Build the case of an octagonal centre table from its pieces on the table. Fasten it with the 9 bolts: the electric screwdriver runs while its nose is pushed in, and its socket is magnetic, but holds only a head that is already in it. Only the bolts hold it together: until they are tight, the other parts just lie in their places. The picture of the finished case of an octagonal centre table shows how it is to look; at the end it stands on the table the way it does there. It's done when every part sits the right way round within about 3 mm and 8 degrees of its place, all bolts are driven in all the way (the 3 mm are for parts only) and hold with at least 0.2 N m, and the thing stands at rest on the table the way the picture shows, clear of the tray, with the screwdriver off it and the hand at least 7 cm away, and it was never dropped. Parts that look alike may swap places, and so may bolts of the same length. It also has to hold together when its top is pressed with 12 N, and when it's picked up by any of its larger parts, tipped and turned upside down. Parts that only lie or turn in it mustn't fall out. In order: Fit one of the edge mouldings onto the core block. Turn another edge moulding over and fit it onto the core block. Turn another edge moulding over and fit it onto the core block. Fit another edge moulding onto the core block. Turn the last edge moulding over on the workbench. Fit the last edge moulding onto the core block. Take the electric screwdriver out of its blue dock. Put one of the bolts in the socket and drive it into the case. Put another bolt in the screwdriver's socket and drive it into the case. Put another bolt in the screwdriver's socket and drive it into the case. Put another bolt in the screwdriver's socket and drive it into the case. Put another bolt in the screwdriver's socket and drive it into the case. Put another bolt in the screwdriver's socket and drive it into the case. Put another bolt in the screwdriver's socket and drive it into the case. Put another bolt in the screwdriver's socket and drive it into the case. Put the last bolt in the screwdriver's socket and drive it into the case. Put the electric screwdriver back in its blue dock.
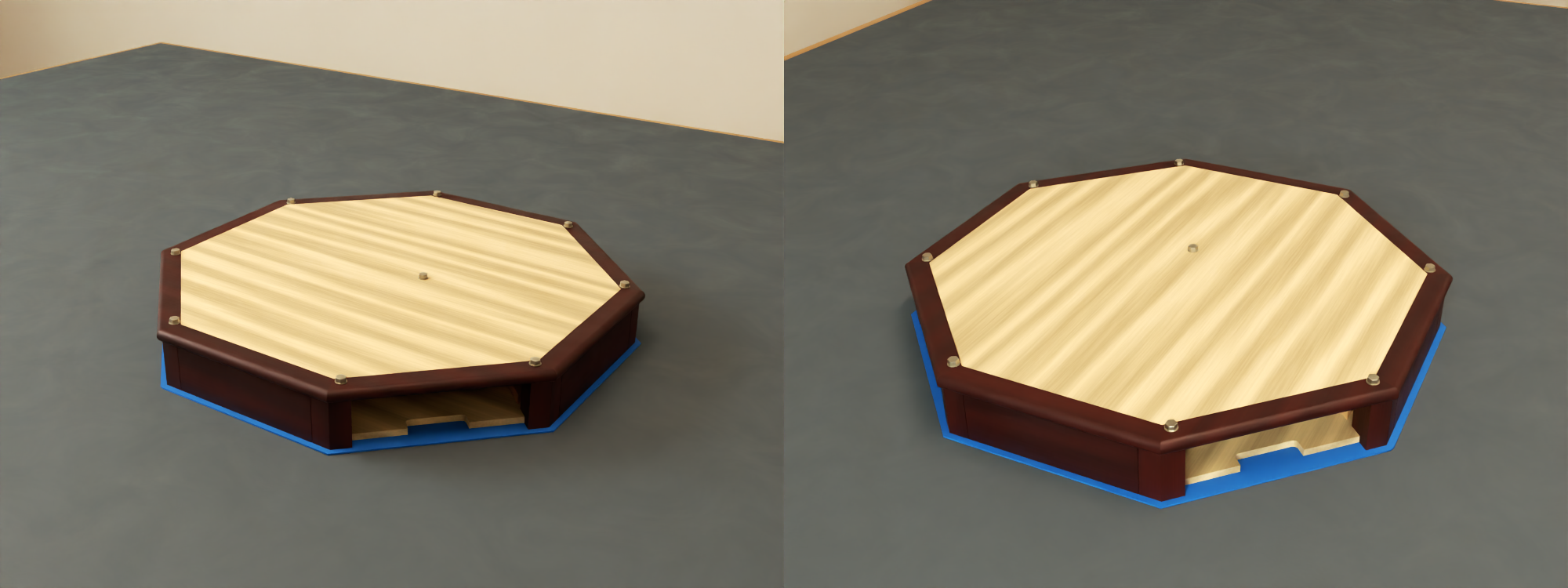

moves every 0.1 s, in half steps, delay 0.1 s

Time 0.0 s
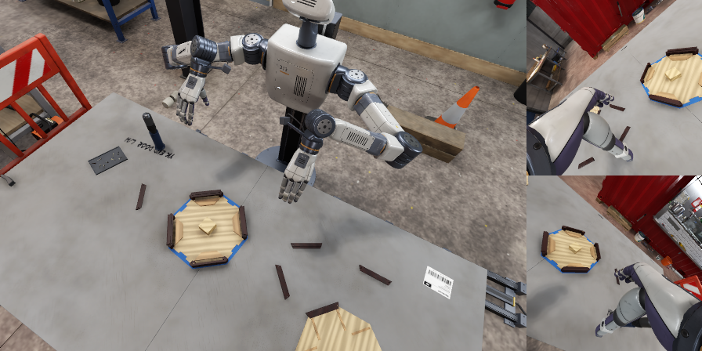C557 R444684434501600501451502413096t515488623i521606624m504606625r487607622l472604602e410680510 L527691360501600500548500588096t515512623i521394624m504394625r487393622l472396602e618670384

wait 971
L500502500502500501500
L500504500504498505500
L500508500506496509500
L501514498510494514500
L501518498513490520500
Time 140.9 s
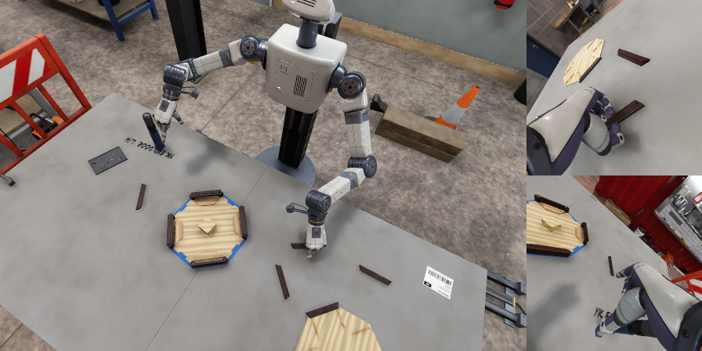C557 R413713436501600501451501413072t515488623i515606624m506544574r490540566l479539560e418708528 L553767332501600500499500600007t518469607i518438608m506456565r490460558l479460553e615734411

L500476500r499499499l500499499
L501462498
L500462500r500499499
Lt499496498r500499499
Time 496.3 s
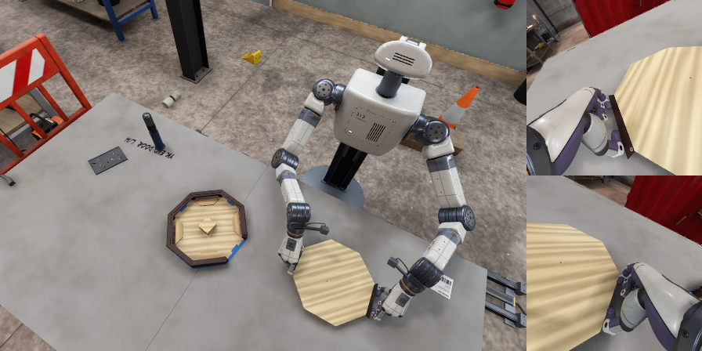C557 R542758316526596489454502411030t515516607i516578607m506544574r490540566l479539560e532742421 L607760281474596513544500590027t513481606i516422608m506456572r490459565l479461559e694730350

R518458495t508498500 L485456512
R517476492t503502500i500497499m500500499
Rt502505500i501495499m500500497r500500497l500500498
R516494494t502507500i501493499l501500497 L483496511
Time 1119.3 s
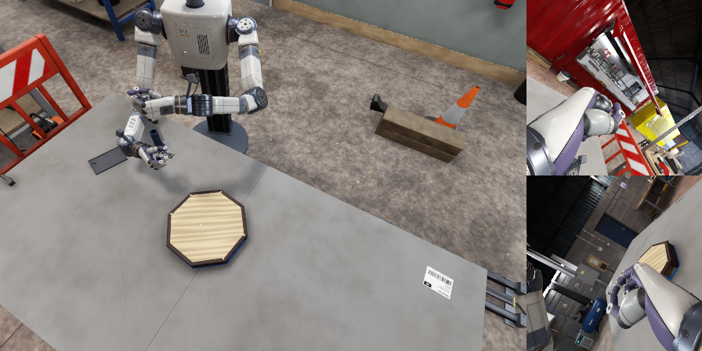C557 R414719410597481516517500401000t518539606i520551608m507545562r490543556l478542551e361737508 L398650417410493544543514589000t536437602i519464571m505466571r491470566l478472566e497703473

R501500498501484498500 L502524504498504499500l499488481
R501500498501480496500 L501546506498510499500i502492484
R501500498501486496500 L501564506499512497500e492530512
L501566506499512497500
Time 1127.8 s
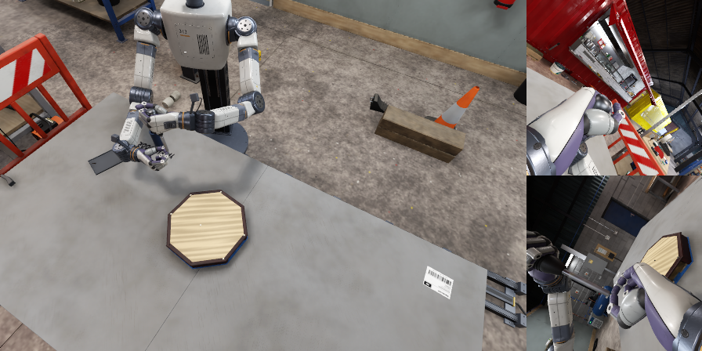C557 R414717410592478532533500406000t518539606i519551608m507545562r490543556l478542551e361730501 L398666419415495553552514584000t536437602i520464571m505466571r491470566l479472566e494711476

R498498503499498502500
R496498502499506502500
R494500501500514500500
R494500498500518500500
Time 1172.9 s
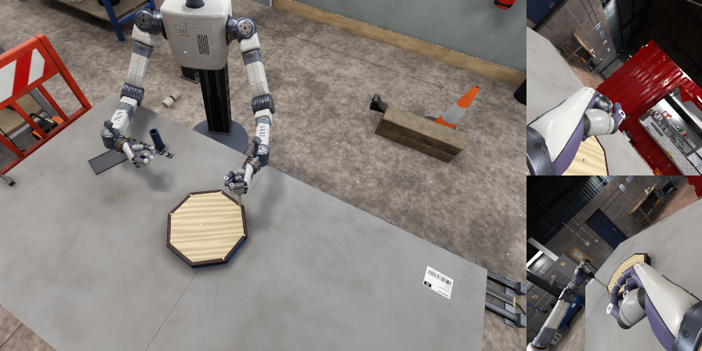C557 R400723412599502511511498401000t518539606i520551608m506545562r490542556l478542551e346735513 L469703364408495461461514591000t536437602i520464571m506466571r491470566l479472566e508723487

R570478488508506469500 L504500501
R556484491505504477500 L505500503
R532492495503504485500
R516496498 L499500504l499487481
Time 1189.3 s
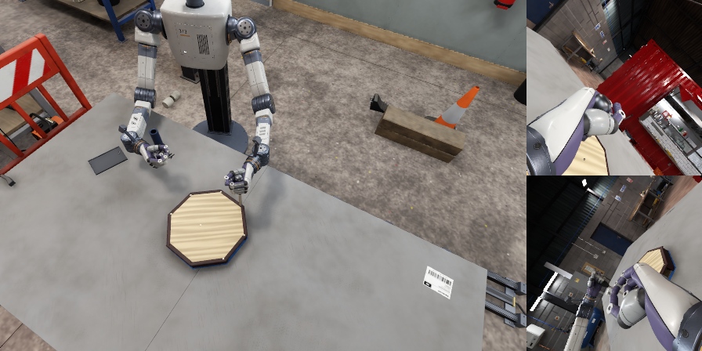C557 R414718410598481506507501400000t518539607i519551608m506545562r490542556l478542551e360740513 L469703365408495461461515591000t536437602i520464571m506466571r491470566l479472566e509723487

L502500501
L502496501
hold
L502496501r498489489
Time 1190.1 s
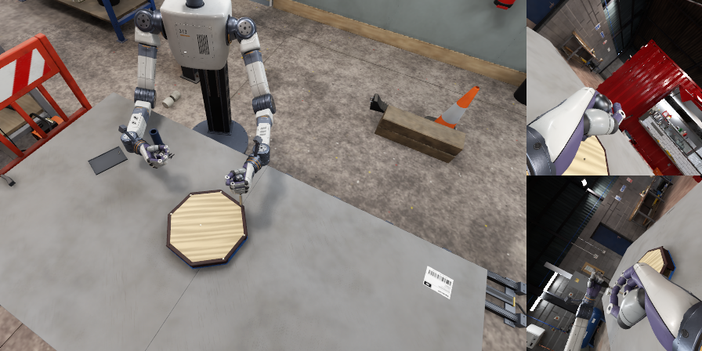C557 R414718409598481506507501400000t518539606i519551608m506545562r490542556l478542551e360740513 L470703365408495461461514591000t536437602i520464571m505466571r491470566l479472566e509724488

L500502500
hold
Lr499488489
Lm500489485
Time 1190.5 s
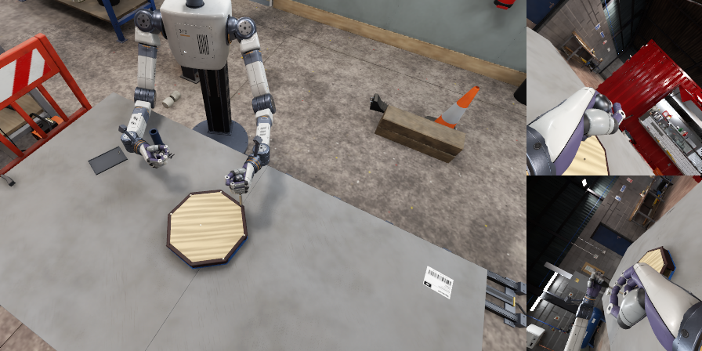C557 R414718410598481506507501400000t518539606i519551608m506545562r490542556l478542551e360740513 L470703365408495461461514591000t536437603i520464571m505466571r491470566l479472566e509723488

hold
hold
hold
Ri501496497
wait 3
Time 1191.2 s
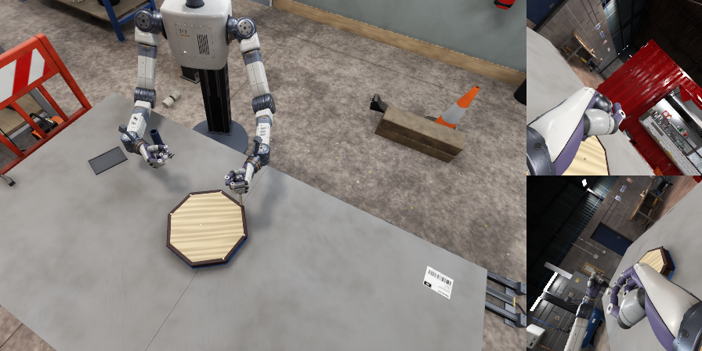C557 R414718410598481506507501400000t518539606i519551608m506545562r490542556l478542551e360740513 L470703365408495461461514591000t536437603i520464571m505466571r491470566l479472566e509723488

hold
Li501492484
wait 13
Lm500489485
Lr498488490l500487480
hold
hold
hold
hold
hold
Lr499488489l499488481
hold
hold
hold
Ll498488481
hold
hold
hold
hold
hold
hold
Ll499488481
hold
hold
hold
hold
hold
hold
hold
hold
hold
L500500500
L500498500l500487480
L500494500
L500492500
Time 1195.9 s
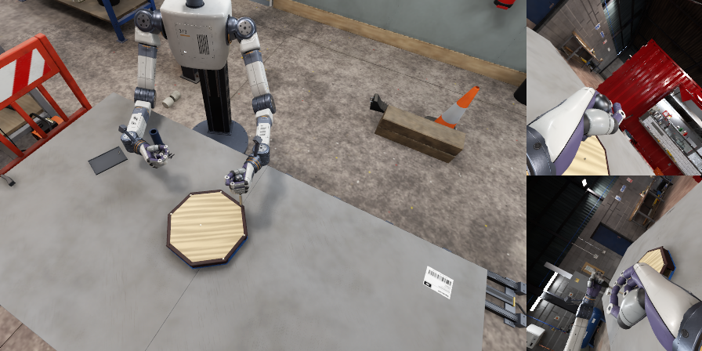C557 R414718410598481506507501400000t518539606i520551608m506545562r490542556l478542551e360740513 L470703365408495461461514591000t536437602i520464571m506466571r491470566l479472566e509723488

L500490500
hold
hold
Ll499488481
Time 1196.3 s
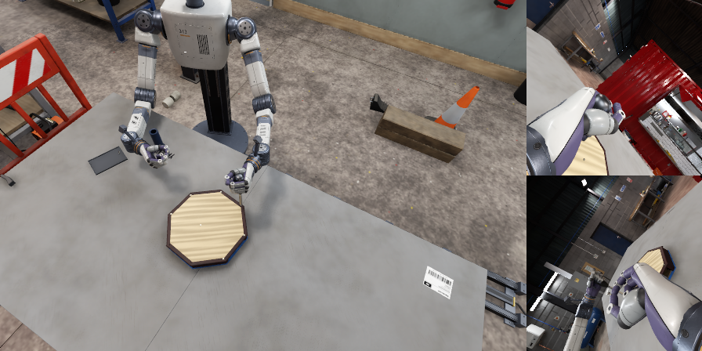C557 R414718409598481506507501400000t518539606i520551608m506545562r490542556l478542551e360740513 L470702365408495461461514591000t536437602i520464571m506466571r491470566l479472566e509723488

hold
Li501492485
hold
Ll499488481
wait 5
Ll498488481
hold
Rt501504498
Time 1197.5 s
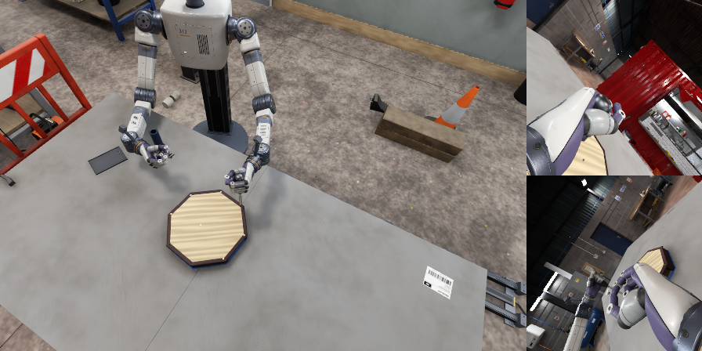C557 R414718409598481506507501400000t518539606i520551608m506545562r490542556l478542551e360740513 L470702365408494461461514591000t536437602i520464571m506466571r491470566l479472566e509723488

Lr498488489
hold
hold
Ll499488481
hold
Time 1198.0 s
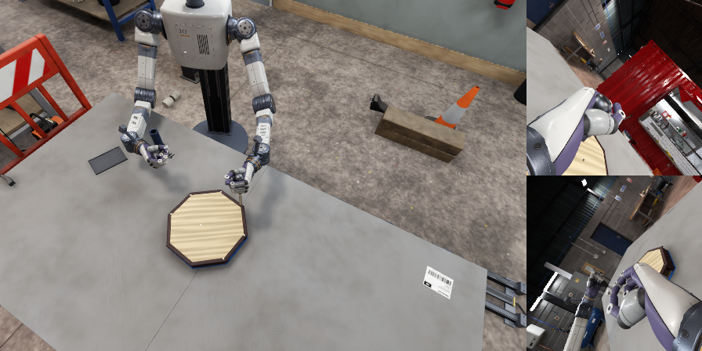C557 R414718409598481506507501400000t518539606i520551608m506545562r490542556l478542551e360740513 L470702365408494461461514591000t536437603i520464571m505466571r491470566l478472566e509723488

hold
hold
hold
Li502492484l500487481
hold
Lr499488489
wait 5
Ll499488481
Lm499489485
Ll498488481
hold
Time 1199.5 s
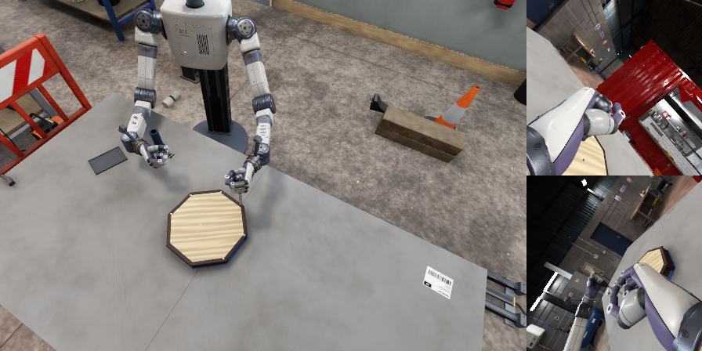C557 R414718409598481506507501400000t518539606i520551608m506545562r490542556l478542551e360740513 L470702365408494461461514591000t536437603i520464571m505466571r491470566l479472566e509723488

hold
hold
Lm500489485
hold
hold
Li501492485
hold
Ll499488481
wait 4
Ll500487481
hold
Lr499488490
hold
hold
L501500498
L499500497i501492484
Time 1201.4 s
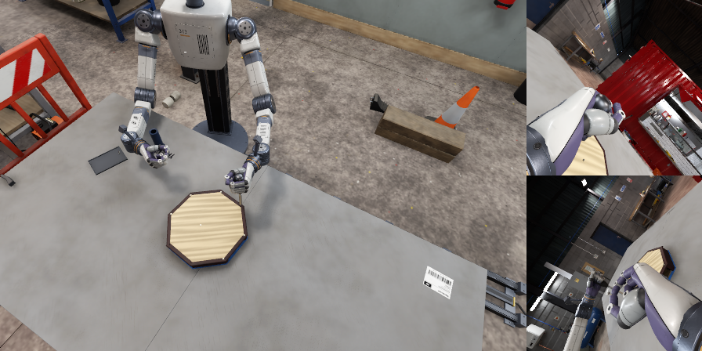C557 R414718409598481506507501400000t518539606i520551608m506545562r490542556l478542551e360740513 L470702365408494461461514591000t536437603i520464571m505466571r491470566l479472566e509723488

L499500497l499488481
L498502499m500489485
L500504500
L500506500
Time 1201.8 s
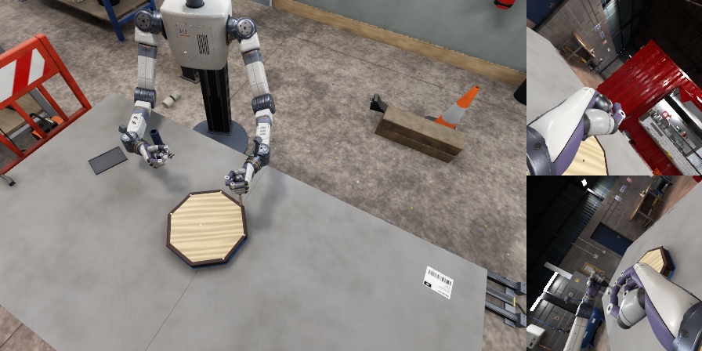C557 R414718409598481506507501400000t518539606i520551608m506545562r490542556l478542551e360740513 L470702364408494461461514591000t536437603i520464571m505466571r491470566l479472566e509723487

Lr498488489l498488481
hold
hold
L500502500
hold
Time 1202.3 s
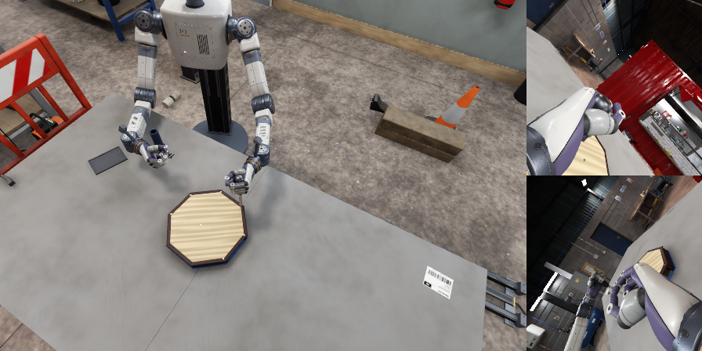C557 R414718410598481506507501400000t518539606i520551608m506545562r490542556l478542551e360740513 L470703364408495461461514591000t536437603i520464571m506466571r491470566l478472566e508723487

hold
hold
Lr499488489l499488481
hold
hold
hold
hold
hold
Ll500487481
hold
hold
hold
hold
Li502492484
Ll499488480
hold
Ll498488481
hold
hold
hold
hold
hold
hold
hold
hold
hold
Li501492485
hold
Lr498488489l499488481
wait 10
Ll500487480
hold
hold
hold
L500502500
hold
hold
Ll499488481
hold
Li501492484
hold
Lr499488490l498488481
L500498500
L498494499
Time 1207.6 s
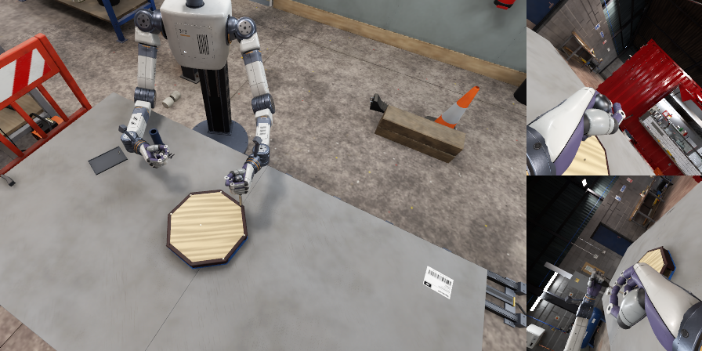C557 R414718410598481506507501400000t518539606i520551608m506545562r490542556l478542551e360740513 L470703364408495461461515591000t536437603i520464571m506466571r491470566l479472566e508723487

hold
L500496500
L499498502
L499500502
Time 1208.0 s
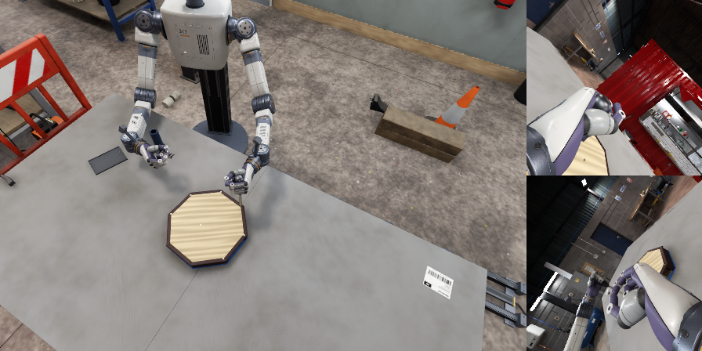C557 R414718409598481506507501400000t518539606i520551608m506545562r490542556l478542551e360740513 L470703364408495461461514591000t536437603i520464571m506466571r491470566l478472566e508723487

Ll499488481
L500500500
Lm499489485
hold
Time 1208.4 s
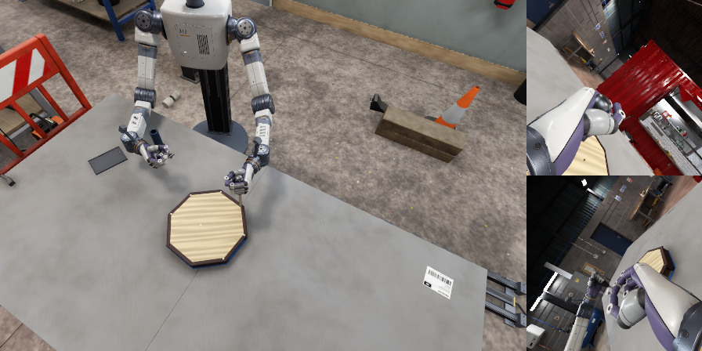C557 R414718409598481506507501400000t518539606i520551608m506545562r490542556l478542551e360740513 L469703364408495461461515591000t536437603i520464571m505466571r491470566l479472566e508723487

hold
hold
Lm500489485r499488489l500487481
hold
hold
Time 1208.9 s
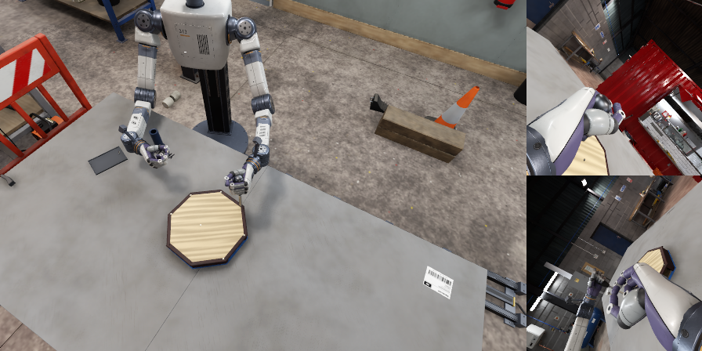C557 R414718409598481506507501400000t518539606i520551608m506545562r490542556l478542551e360740513 L469703364408495461461514591000t536437603i520464571m505466571r491470566l479472566e508723487

Lr498488489
hold
Rt500505498
hold
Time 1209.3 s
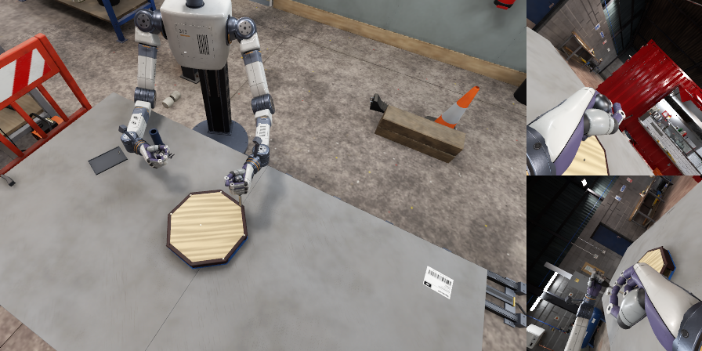C557 R414718409598481506507501400000t518539606i520551608m506545562r490542556l478542551e360740513 L469703364408495461461515591000t536437603i520464571m505466571r491470566l479472566e508723487

L500500500l499488481
L500502500
L500504500
L500506500
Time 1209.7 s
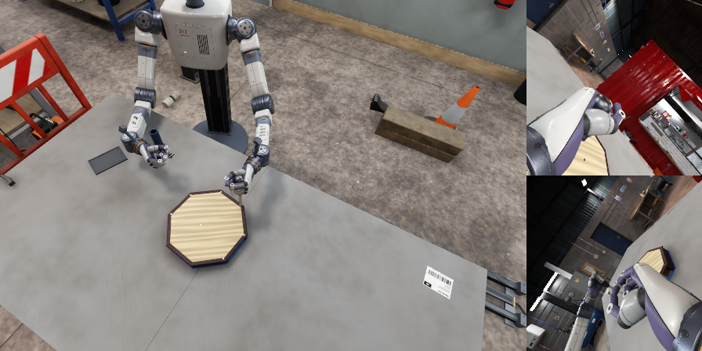C557 R414718409598481506507501400000t518539606i519552608m506545562r490542556l478542551e360740513 L470704364408495461461514591000t536437603i520464571m505466571r491470566l479472566e508723487

L500506500
L500504500
L502502501i502492484m500489485l498488481
L501502503
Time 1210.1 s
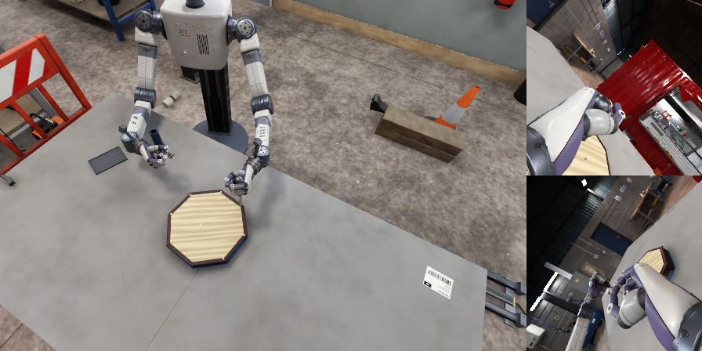C557 R414718409598481506507501400000t518539606i519552608m506545562r490542556l478542551e360740513 L470705364408495461461514591000t536437603i520464571m505466571r491470566l479472566e507724487

Le508498503
hold
hold
hold
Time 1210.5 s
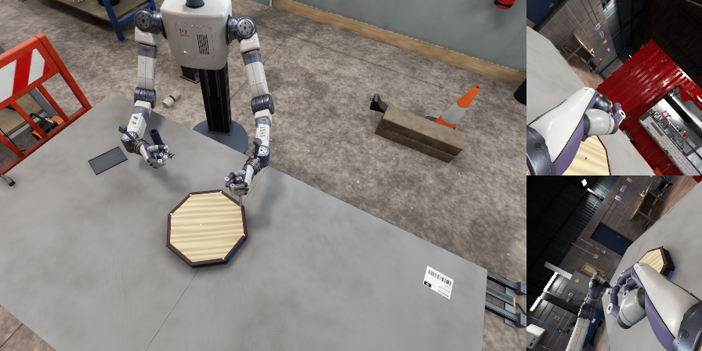C557 R414718409598481506507501400000t518539606i519552608m506545562r490542556l478542551e360740513 L470705364408494461461515591000t536437603i520464571m505466571r491470566l478472566e508724488

Ll499488481
hold
Lr499488489
hold
hold
Ll500487481
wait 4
L500500500503498499500
Rt500504497 Li501492485
Ll499488481
hold
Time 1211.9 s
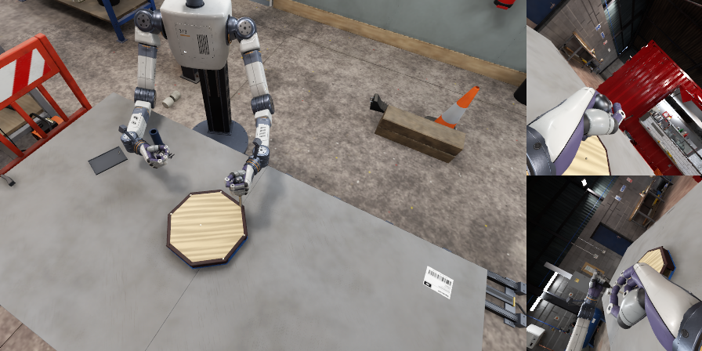C557 R414718409598481506507501400000t518539606i520552608m506545562r490542556l478542551e360740513 L470705364408494461460514591000t536437603i520464571m505466571r491470566l479472566e508724488

Ll498488481
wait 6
Lr498488489
hold
hold
Ll499488481
hold
hold
L500504500
L500508500
L500512500
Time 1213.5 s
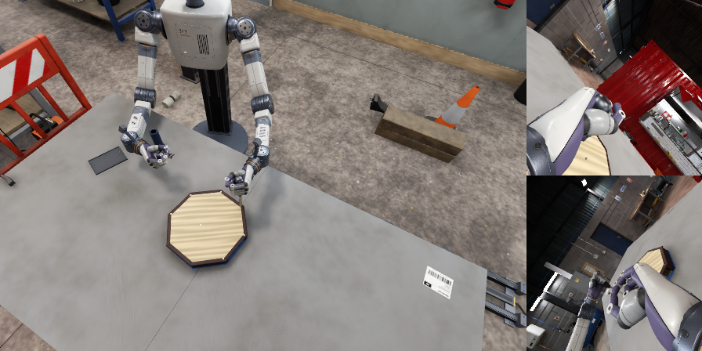C557 R414718409598481506507501400000t518539606i520551608m506545562r490542556l478542551e360740513 L470705364408495461460515591000t536437603i520464571m505466571r491470566l479472566e508724488

L501514498l500487480
hold
hold
hold
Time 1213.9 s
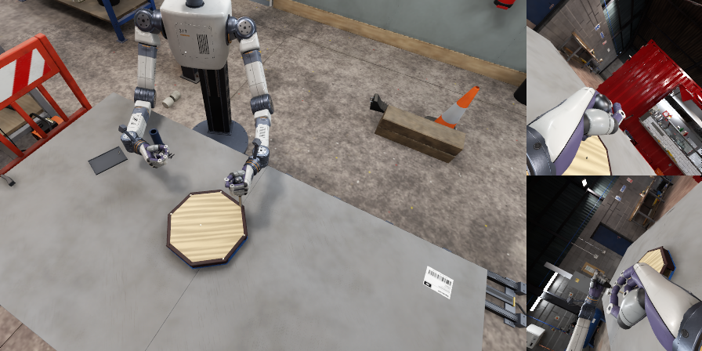C557 R414718410598481506507501400000t518539606i520551608m506545562r490542556l478542551e360740513 L469706364408495461461515591000t536437603i520464571m506466571r491470566l479472566e507724487

hold
L501512498
hold
hold
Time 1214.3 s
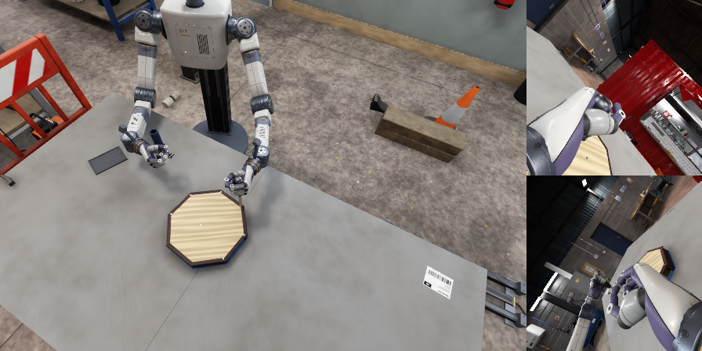C557 R414718410598481506507501400000t518539606i520551608m506545562r490542556l478542551e360740513 L469706364408495461461515591000t536437603i520464571m506466571r491470566l479472566e507724487

Ll499488481
L504510498
Ll498488481
L503510499
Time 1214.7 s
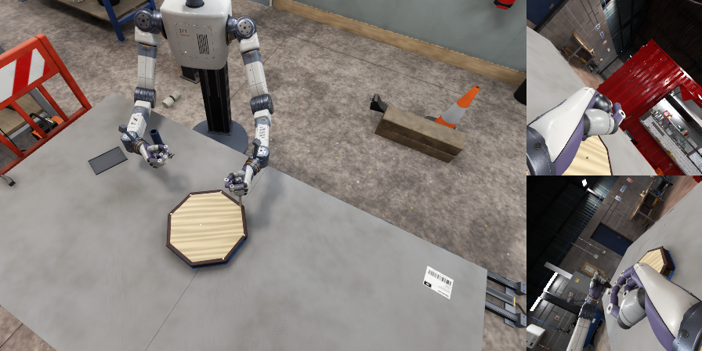C557 R414718410598481506507501400000t518539606i520551608m506545562r490542556l478542551e360740513 L469706364408495461461515591000t536437603i520464571m506466571r491470566l479472566e507724487

hold
L503512499502500501500
hold
hold
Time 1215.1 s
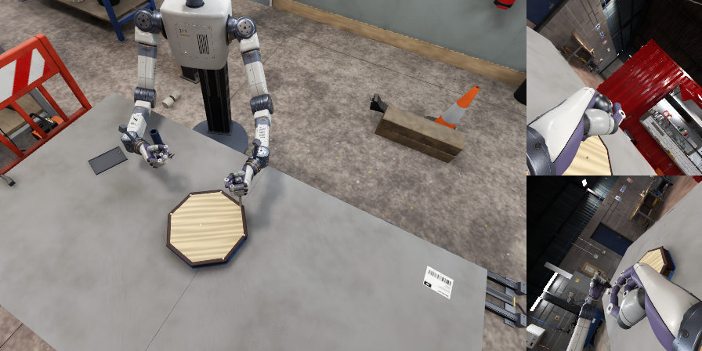C557 R414718410598481506507501400000t518539606i520551608m506545562r490542556l478542551e360740513 L469707364408495461461515591000t536437603i520464571m506466571r491470566l479472566e507724487

hold
L503512499r499488490
hold
L503512499i501492484
